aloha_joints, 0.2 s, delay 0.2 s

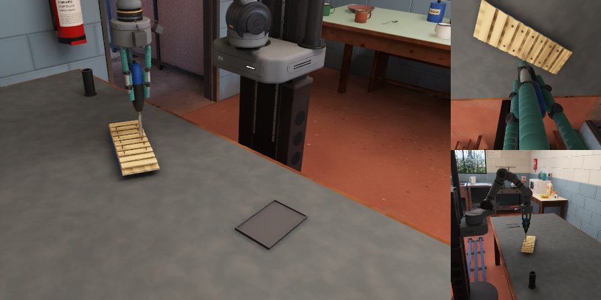R joints -42 65 21 112 -14 54 -83, 483 -23 181, 0 0 -100, 71 -71 0, 35. Torso joints 739. Base. Camera 1081 915 612, -62 -61 -49, -71 71 1
[-0.735, 1.134, 0.372, 1.955, -0.247, 0.948, -1.445, 0.27, 0.739, 0.000, 0.000, 0.000]

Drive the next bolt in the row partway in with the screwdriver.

[-0.731, 1.107, 0.354, 1.926, -0.263, 1.001, -1.428, 0.16, 0.740, 0.000, 0.000, 0.000]
